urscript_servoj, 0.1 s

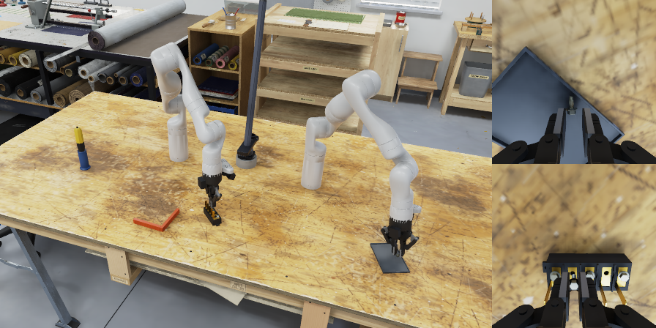R joints 25 44 -28 95 26 47 72, 424 -4 70, 0 0 -100, 70 72 0, 8. L joints -29 45 24 100 -26 31 -91, 422 711 40, 6 15 -99, 38 91 16, 16. Camera 1671 511 1078, -81 -25 -53, -31 95 3
servoj([0.4290, 0.7689, -0.4812, 1.6637, 0.4517, 0.8267, 1.2620]) # right
rq_move(231) # right
servoj([-0.5066, 0.7781, 0.4196, 1.7474, -0.4490, 0.5492, -1.5833]) # left
rq_move(207) # left

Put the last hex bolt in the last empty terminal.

rq_move(254) # right
servoj([-0.5011, 0.7881, 0.4159, 1.7566, -0.4553, 0.5238, -1.5832]) # left
